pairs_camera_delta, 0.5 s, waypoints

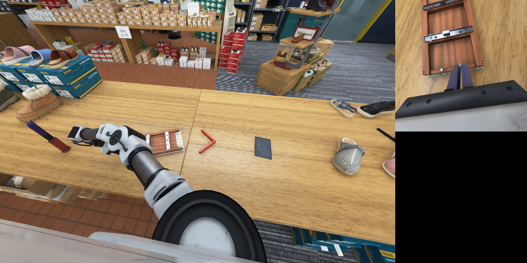R -409 98 764, 63 38 68, 25 73 -64, 6. Base. Head 9 50. Camera 696, 0 -64 -77

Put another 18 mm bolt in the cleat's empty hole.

position x=-1 y=+2 z=+1 grip=-6 | base forward=+0 left=+0 turn_left=+0.0
